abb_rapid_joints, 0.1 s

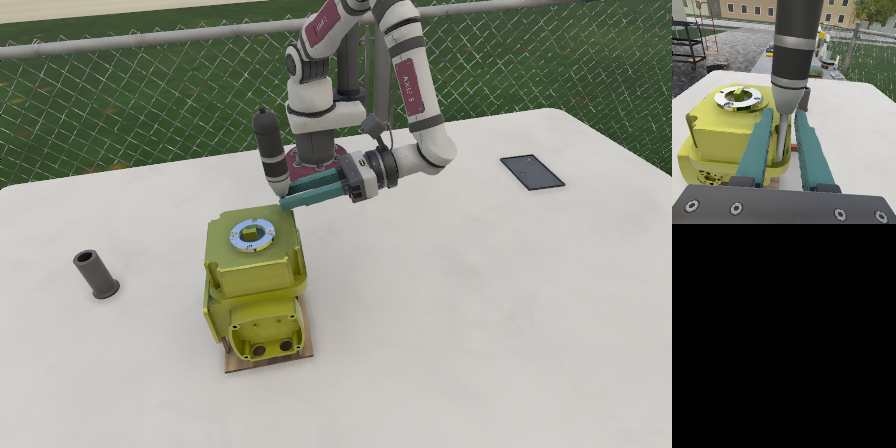R joints -19 46 103 -106 111 -65, 385 -108 210, 0 -99 -16, -100 0 -1, 24. Camera 866 -125 561, -74 15 -65, 22 97 -4
MoveAbsJ [-19.2,46.3,103.1,-105.8,111.2,-64.8], vmax, fine, tool0;
g_MoveTo 23.9;

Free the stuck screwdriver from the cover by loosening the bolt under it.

MoveAbsJ [-18.7,48.5,100.1,-106.9,115.2,-66.3], vmax, fine, tool0;
g_MoveTo 26.9;
